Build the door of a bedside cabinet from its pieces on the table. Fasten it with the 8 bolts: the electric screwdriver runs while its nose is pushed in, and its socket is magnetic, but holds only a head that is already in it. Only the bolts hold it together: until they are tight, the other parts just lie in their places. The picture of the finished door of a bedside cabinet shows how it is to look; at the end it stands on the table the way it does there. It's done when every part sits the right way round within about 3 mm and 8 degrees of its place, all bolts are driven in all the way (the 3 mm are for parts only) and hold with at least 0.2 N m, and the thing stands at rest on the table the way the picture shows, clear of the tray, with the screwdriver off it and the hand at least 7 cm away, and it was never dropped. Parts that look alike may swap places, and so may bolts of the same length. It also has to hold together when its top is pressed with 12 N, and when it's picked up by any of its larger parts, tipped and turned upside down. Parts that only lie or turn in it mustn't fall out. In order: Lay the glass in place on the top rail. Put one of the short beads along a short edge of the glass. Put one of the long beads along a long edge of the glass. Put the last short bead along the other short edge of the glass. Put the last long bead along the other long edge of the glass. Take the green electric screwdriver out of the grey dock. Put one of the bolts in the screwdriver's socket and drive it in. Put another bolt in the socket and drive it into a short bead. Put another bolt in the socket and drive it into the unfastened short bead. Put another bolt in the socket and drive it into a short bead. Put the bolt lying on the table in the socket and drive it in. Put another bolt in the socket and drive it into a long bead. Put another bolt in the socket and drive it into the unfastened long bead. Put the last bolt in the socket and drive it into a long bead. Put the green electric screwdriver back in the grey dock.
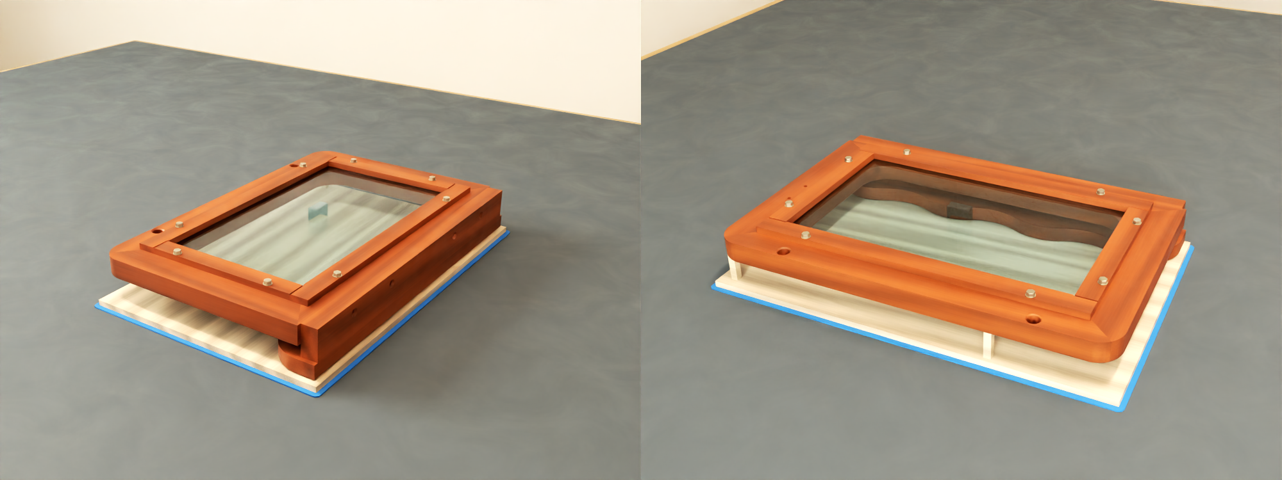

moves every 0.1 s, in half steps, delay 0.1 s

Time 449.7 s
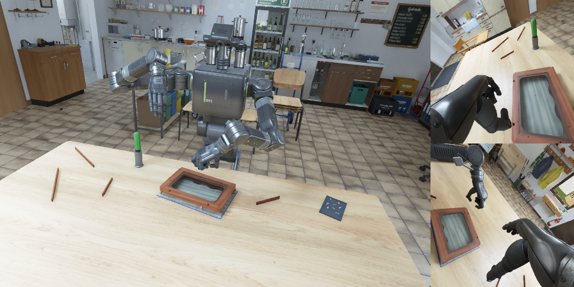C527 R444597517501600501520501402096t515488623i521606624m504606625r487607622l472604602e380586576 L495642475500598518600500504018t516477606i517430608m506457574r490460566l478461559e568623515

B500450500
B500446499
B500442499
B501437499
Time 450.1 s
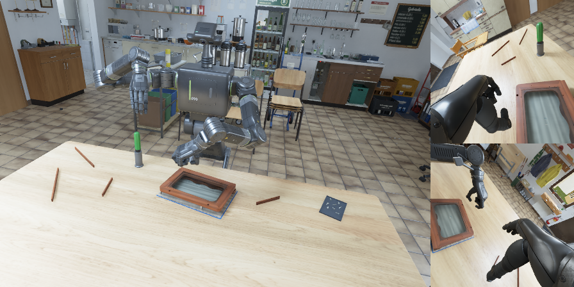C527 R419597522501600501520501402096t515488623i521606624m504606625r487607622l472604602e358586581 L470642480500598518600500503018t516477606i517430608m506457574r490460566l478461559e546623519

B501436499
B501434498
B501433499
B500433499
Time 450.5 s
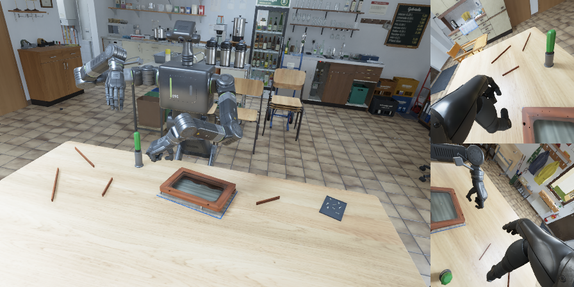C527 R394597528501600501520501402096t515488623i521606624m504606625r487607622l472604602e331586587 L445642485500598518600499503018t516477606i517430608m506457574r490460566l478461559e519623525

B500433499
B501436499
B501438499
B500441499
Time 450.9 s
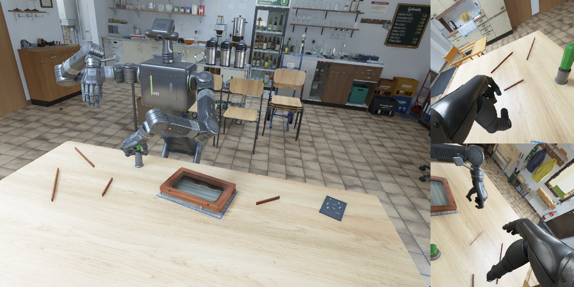C527 R367597534501600501519501402096t515488623i521606624m504606625r487607622l472604602e304586594 L418642492500598518600499503018t516477606i517430608m506457574r490460566l478461559e492623531

B500444499
B501449499
B501453499
B501460500
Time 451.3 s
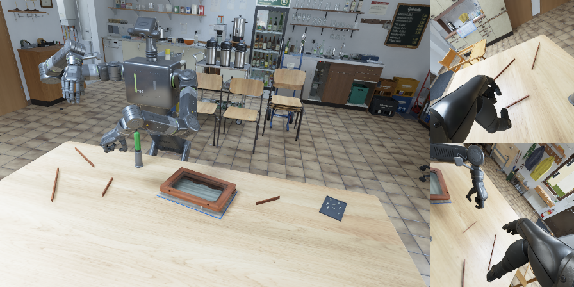C527 R345597539501600501519501402096t515488623i521606624m504606625r487607622l472604602e283586599 L396642497500598518600499502018t516477606i517430608m506457574r490460566l478461559e470623536

B500466500
B500473500
B500479499
B500487500
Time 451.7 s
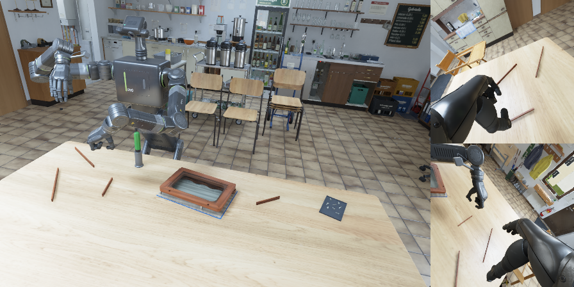C527 R333597542501600501519501402096t515488623i521606624m504606625r487607622l472604602e271586601 L384642499500598518600499502018t516477606i517430608m506457574r490460566l478461559e459623538

B500494500
hold
hold
hold
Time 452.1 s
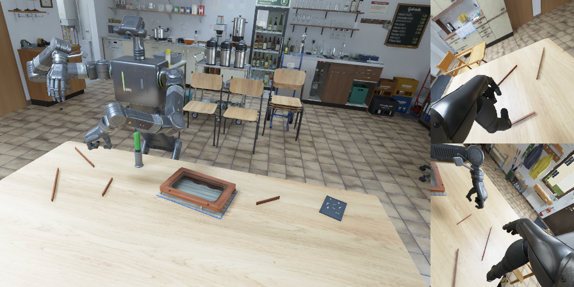C527 R332597542501600501519501402096t515488623i521606624m504606625r487607622l472604602e269586602 L383642500500598518600500502018t516477606i517430608m506457574r490460566l478461559e457623539

hold
hold
hold
hold
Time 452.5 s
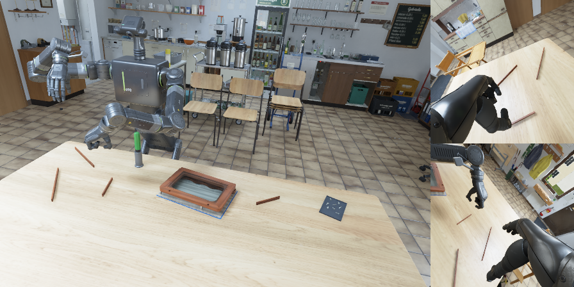C527 R332597542501600501519501402096t515488623i521606624m504606625r487607622l472604602e269586602 L382642500500598518600499502018t516477606i517430608m506457574r490460566l478461559e457623539

hold
hold
hold
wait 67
L504504502
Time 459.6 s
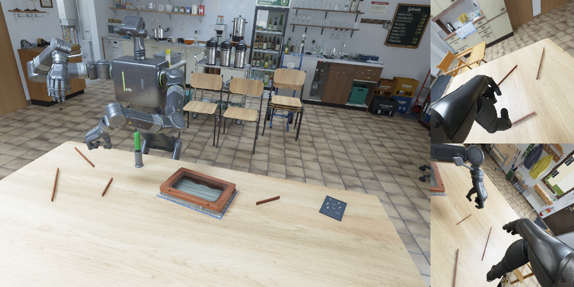C527 R332597542501600501519501402096t515488623i521606624m504606625r487607622l472604602e269586602 L383642500500598518600499502018t516477606i517430608m506457574r490460566l478461559e457623539

L512518501
L520538499t501499500
L528554500
L536570502t500499500i500501500
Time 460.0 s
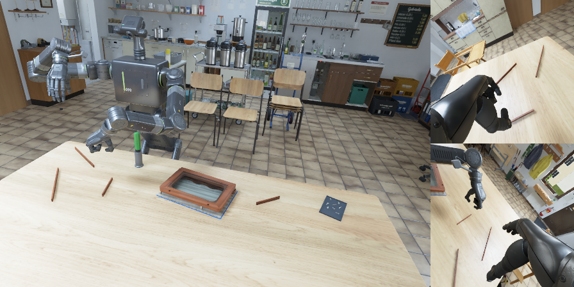C527 R332597542501600501519501402096t515488623i521606624m504606625r487607622l472604602e269586602 L385648499500598518600499502018t517476606i517430608m506457574r490460566l478461559e459626541

L542582503500498500500t500499500
L544592503
L544594499
L542590499
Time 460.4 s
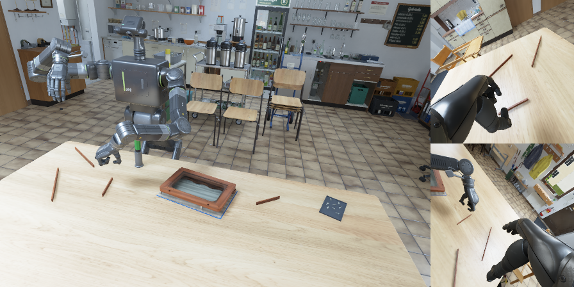C527 R332597542501600501519501402096t515488623i521606624m504606625r487607622l472604602e269586602 L393665500500598519600500503017t517475606i517431608m506457574r490460566l478461559e465633546

L538586499
L530576498t500499500
L522564500
L514552501
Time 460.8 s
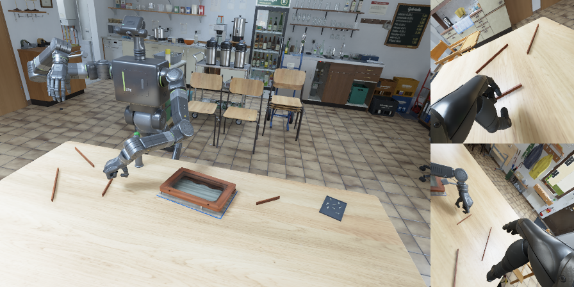C527 R332597542501600501519501402096t515488623i521606624m504606625r487607622l472604602e269586602 L399681499500598519600500503016t517475606i517431608m506457574r490460566l478461559e467637550

L506540502
L502526502
L502512502
hold
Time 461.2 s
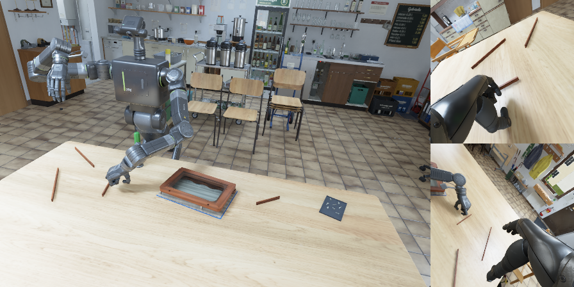C527 R332597542501600501519501402096t515488623i521606624m504606625r487607622l472604602e269586602 L400687499500598519600499503016t517475606i517431608m506457574r490460566l478461559e466639551

hold
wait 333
L498492500
L492480501
L476468500
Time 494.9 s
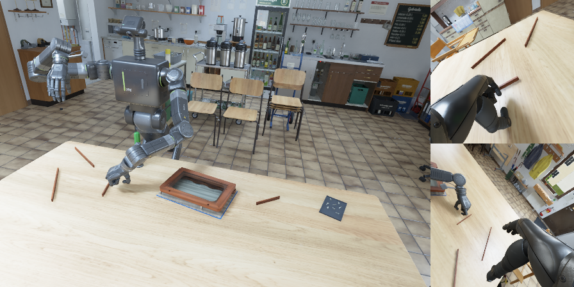C527 R332597542501600501519501402096t515488623i521606624m504606625r487607622l472604602e269586602 L399686499500598518600500503016t517475606i517431608m506457574r490460566l478461559e466638551

L452468503500498500500
L430474501
L414484500
L408492498
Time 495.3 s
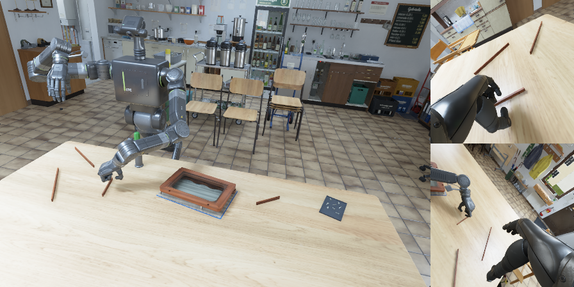C527 R332597542501600501519501402096t515488623i521606624m504606625r487607622l472604602e269586602 L387681499500598519600499504016t517475606i517431608m506457574r490460566l478461559e458637548

L410502500
L422510501
L440518502
L460524501
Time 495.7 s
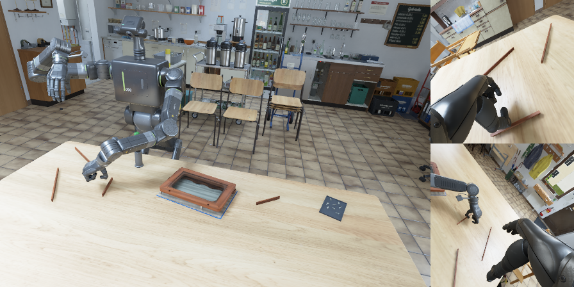C527 R332597542501600501519501402096t515488623i521606624m504606625r487607622l472604602e269586602 L372683499500598519600499504016t517475606i517431608m506457574r490460566l478461559e445634546

L480526501
L496522500
L502512500
hold
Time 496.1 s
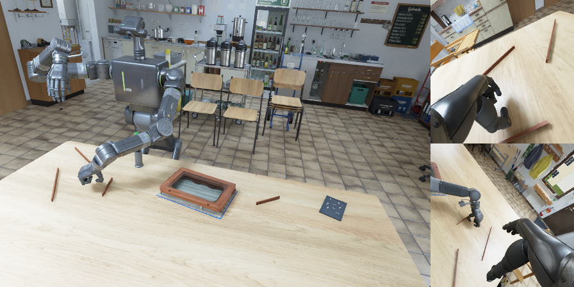C527 R332597542501600501519501402096t515488623i521606624m504606625r487607622l472604602e269586602 L369687498500598519600499504016t517475606i517431608m506457574r490460566l478461559e441634547

hold
L502498502
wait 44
L504504502
L506514502
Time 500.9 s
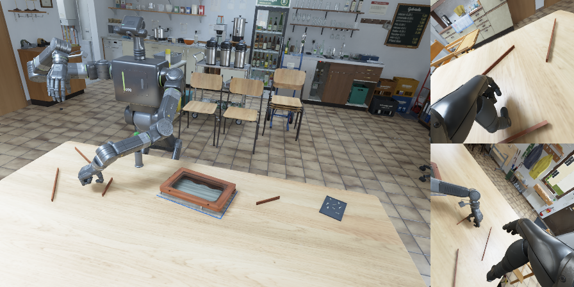C527 R332597542501600501519501402096t515488623i521606624m504606625r487607622l472604602e269586602 L369688498500598518600499504016t517475606i517431608m506457574r490460566l478461559e441634547

L510522503
L514522503
L522518502
L530512502
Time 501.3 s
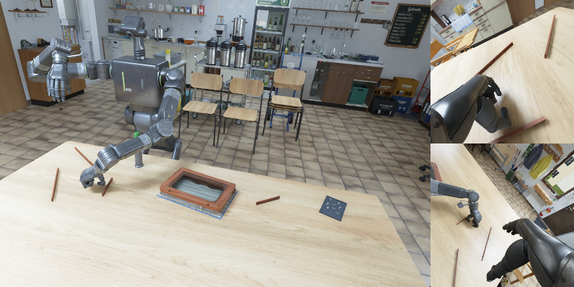C527 R332597542501600501519501402096t515488623i521606624m504606625r487607622l472604602e269586602 L371692499500598519600499504016t517475606i517431608m506457574r490460566l478461559e442636548

L536506502
L540504503
L542500503
L544500503
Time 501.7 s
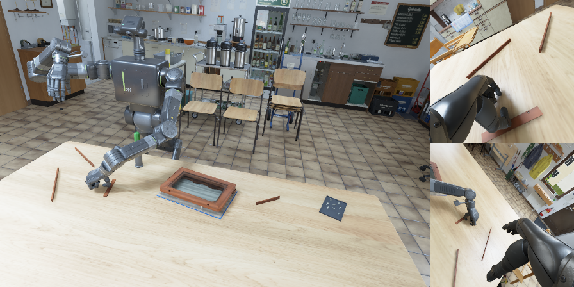C527 R332597542501600501519501402096t515488623i521606624m504606625r487607622l472604602e269586602 L378693499500598518600499504016t517475606i517431608m506457574r490460566l478461559e448638549

L544498503
L540498503
L534498502
L526498502
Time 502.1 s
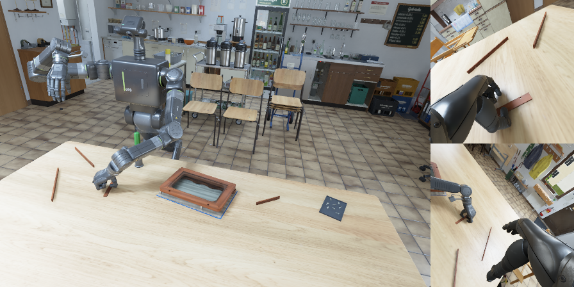C527 R332597542501600501519501402096t515488623i521606624m504606625r487607622l472604602e269586602 L386693499500598518600500504016t517475606i517431608m506457574r490460566l478461559e454640550

L518500501
L510506501
L504508500
L502508500
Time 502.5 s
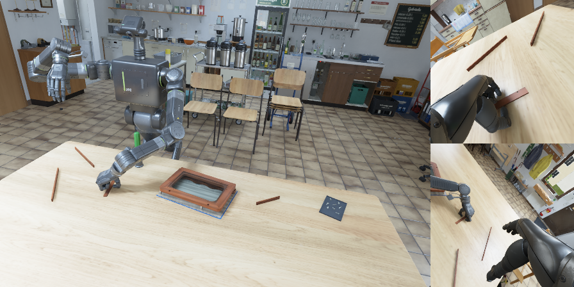C527 R332597542501600501519501402096t515488623i521606624m504606625r487607622l472604602e269586602 L388695499500598519600499504016t517475606i517431608m506457574r490460566l478461559e455640551

L500504502
hold
hold
Li500501500
hold
hold
hold
hold
hold
hold
hold
Lt500500501
Li499500501
hold
Li500499500
L502502502i500499500
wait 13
Lt500499500
hold
hold
hold
hold
hold
hold
hold
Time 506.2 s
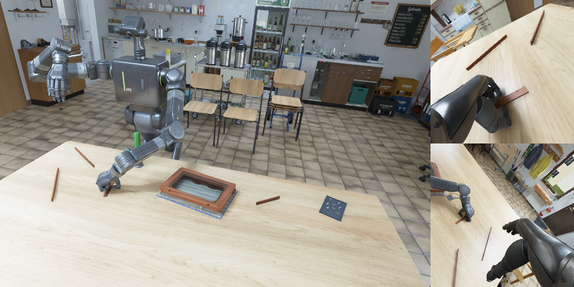C527 R332597542501600501519501402096t515488623i521606624m504606625r487607622l472604602e269586602 L388695499500598518600499504016t517475607i517431608m506457574r490460566l478461559e455640550

hold
Lt499500500i499500500
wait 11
Li500501500
hold
hold
hold
hold
hold
Li499500500
hold
hold
Li499499500
hold
hold
Lt500500501i499499501
hold
hold
Lt500498500i500502500
L502504502
L502506502t501495498i501505498m500500499r500500498l501500499
Lt500493497i501507497m500500497r500500497l501500497
Lt500492498
Lt500494499i500504499m500500497r500500497
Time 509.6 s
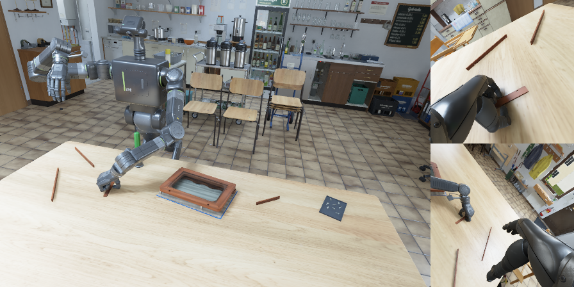C527 R332597542501600501519501402096t515488623i521606624m504606625r487607622l472604602e269586602 L388695499500598518600499504008t518470604i518437606m506457572r490460564l479461557e455640551

Li500503500m500500497r500500497l500500498
Lt500497500i500503500m500500497l500500498
Lt501496499i501504499m500500497r500500497l500499498
Lt501495499i501505499m500500497l501499498
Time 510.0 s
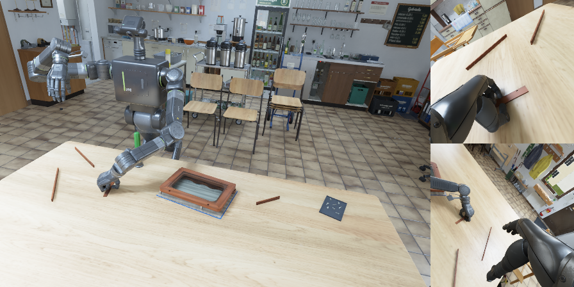C527 R332597542501600501519501402096t515488623i521606624m504606625r487607622l472604602e269586602 L388695499500598518600500504004t518467604i518439606m506457568r490460561l479461555e455640550

Lt501494499i501506499m500500497r500499497l500499498
L500496502m500500497l500499498
L500490502m500499498r500499498e506494494
L500480502m500499498l500499499
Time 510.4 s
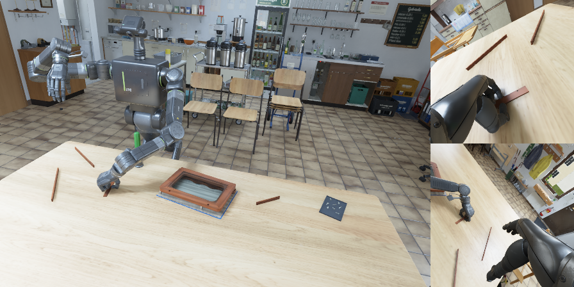C527 R332597542501600501519501402096t515488623i521606624m504606625r487607622l472604602e269586602 L388695499500598518600500504003t518466605i518440607m506457564r490459558l479459552e455640550

L502472500t500493497i501507497m500499499r500499499l500499499
L502468500m500499499
L504472502r499499499
L502480502r499499499
